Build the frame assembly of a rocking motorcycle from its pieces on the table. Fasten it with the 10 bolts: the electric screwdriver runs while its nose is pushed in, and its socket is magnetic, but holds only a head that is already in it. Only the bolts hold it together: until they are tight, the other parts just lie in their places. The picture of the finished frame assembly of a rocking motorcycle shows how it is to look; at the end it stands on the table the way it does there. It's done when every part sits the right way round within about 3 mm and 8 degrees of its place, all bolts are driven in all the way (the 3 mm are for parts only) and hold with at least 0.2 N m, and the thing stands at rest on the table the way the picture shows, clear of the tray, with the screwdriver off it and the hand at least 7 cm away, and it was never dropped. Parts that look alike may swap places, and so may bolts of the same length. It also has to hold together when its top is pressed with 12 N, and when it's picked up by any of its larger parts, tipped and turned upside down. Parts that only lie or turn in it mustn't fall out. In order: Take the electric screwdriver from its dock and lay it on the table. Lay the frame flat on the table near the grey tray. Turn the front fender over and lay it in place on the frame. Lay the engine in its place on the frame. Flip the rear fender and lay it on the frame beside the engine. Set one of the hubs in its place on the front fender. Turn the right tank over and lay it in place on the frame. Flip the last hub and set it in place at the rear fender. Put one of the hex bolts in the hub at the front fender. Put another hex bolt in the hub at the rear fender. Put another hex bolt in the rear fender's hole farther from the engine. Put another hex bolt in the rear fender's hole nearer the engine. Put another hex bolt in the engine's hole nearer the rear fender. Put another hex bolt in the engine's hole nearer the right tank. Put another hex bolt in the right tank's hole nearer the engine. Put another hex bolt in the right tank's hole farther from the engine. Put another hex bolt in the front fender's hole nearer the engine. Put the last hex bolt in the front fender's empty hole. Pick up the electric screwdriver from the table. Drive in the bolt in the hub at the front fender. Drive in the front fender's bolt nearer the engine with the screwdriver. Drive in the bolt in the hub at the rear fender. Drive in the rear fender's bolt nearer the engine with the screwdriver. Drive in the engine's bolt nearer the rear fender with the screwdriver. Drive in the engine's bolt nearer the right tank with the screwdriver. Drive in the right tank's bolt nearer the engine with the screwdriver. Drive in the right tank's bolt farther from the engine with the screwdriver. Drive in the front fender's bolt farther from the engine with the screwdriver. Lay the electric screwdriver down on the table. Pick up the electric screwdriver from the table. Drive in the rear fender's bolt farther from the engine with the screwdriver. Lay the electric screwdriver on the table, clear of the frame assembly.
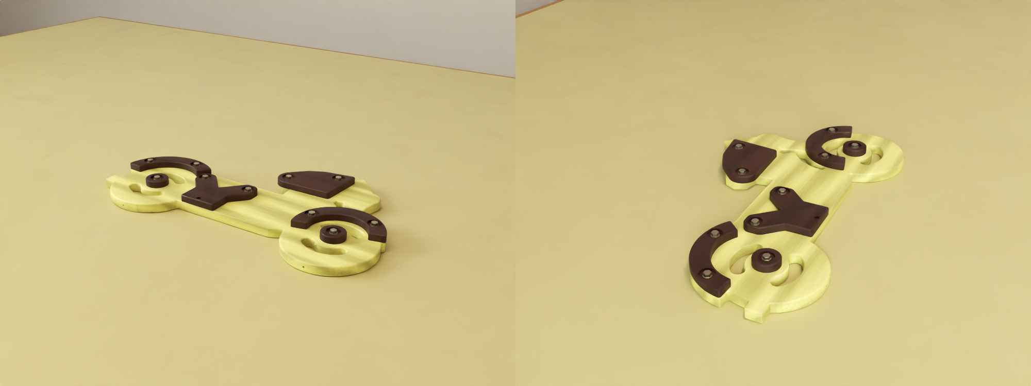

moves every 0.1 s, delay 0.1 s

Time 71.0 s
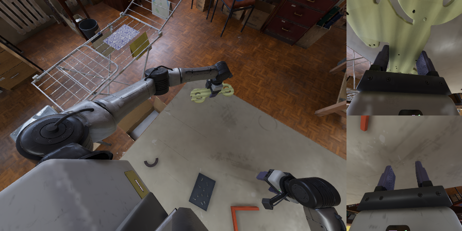C569 R600647230501600500432501574050e600604147 L561664355498600498524499403064e484607332 E548569

hold
hold
hold
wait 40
L502497498502500497500
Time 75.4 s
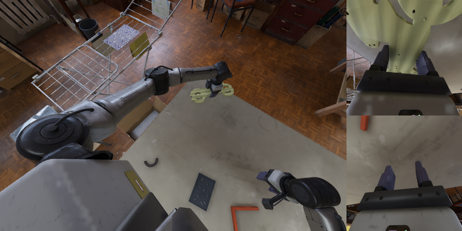C569 R601647230501600500432501574050e600604147 L561664355498600498524499403064e484607332 E548569

L504493494505501493500
L508487489509502487500
R500500500500500500503 L513480483514503480500
R499497502501497500500 L517474479518504475500
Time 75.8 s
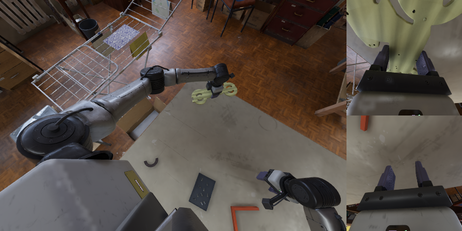C569 R601647230501600500432501574050e600604147 L564660352512599508522506403064e478608334 E548569

R498493504504494499495 L518471476520504472500
R496485507508488498500 L517470475521504472500
R494477510511481497487 L517469474522503472500
R493469513513476494500 L517469475523503472500
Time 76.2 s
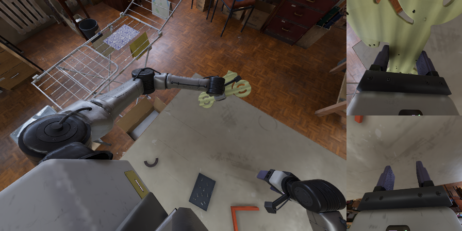C569 R599640233503599511420496560048e601601145 L572646340554576538524529407064e466614336 E548569

R492463515515473492488 L519468474524502471500
R491461517516472490500 L518467474524502472500e501520485
R491462517515473487497 L517465473524502472500
R492462518515474485500 L515464473524501472500
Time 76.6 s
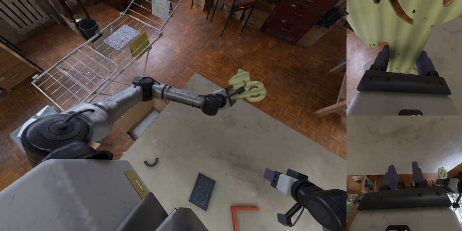C569 R595626239508594532404498528033e602598143 L579633330576537553535545418064e465621332 E548569

R492461518515474484500 L514465472524500472500e512520479
R491461517515474483500 L513464471524500472500
R490462517514475482497 L512464471524500473500
R491462517514476482500 L512465471524499473500e524505481
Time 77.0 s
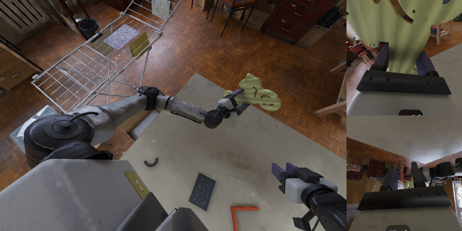C569 R591610246513582555402520492030e603594143 L584617318581485556555552434064e469629323 E548569

R491461518515476481500 L512466471524498472500
R491461516514477479500 L511468471523498473500
R490461515514479477500 L508471472520498476500
R490464515514483476500 L505478480515498482500
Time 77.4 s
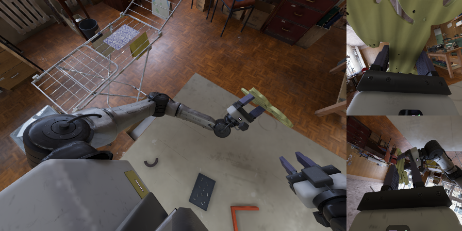C569 R587594252512565575421552468030e604590144 L588604305565438544576545453064e481630315 E548569

R490466517513485476500 L503486487510499488500
R494478520509489482500 L501493495505499494500
R498492522506493489500
R501502519503497495500
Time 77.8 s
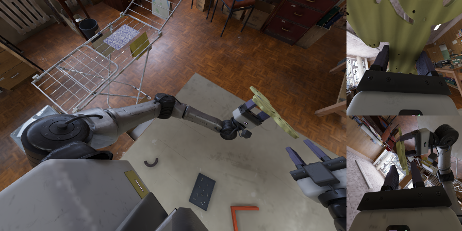C569 R584582260513548587447578465030e606589149 L589599300553423536583538459064e489627311 E548569

R501506514
R501505508
hold
hold
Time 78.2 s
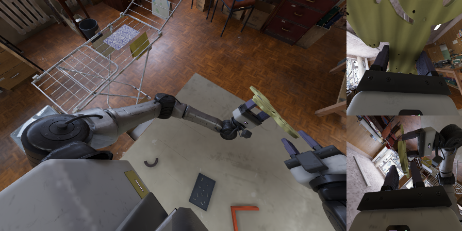C569 R585584265513546588450579466030e606592154 L589599300553423536583538459064e489627311 E548569

hold
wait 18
R501501502
R503503506500499500500
R503505510
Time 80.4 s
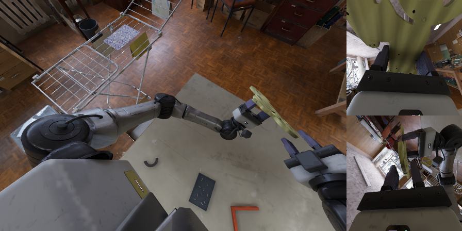C569 R585585266513546588450579465030e606593155 L589599300553423536583538459064e489627311 E548569

R502506512
R502507512
R502507512
R502507513
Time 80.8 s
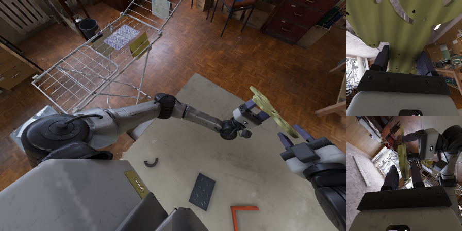C569 R586587271512546588450579465030e606595158 L589599300553423536583538459064e489627311 E548569

R502507513
R502506512
R502505510
R501503506
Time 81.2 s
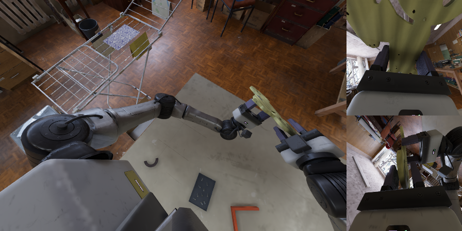C569 R587590277512546588450579465030e606598164 L589599300553423536583538459064e489627311 E548569

hold
R500500500
R500500500500500500470
hold
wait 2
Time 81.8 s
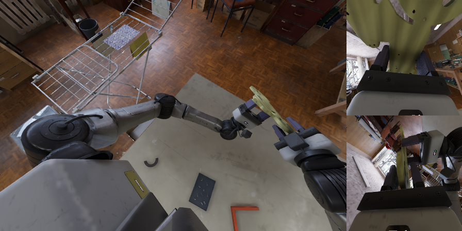C569 R587591277512546588450579465030e606598165 L589599300553423536583538459064e489627311 E548569

hold
hold
hold
hold
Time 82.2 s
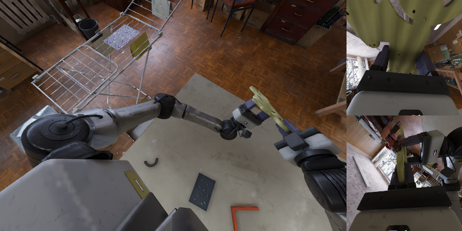C569 R587590277513546588450579466009e606598165 L589599300553423536583538459064e489627311 E548569

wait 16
E498500
E487499
E464497
E434495
E403493
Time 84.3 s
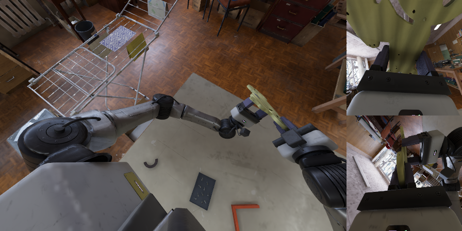C569 R585591281508546588452579463009e609598170 L586599304551423539585538464064e485627311 E545569

E375491
E354490
E340488
E335488
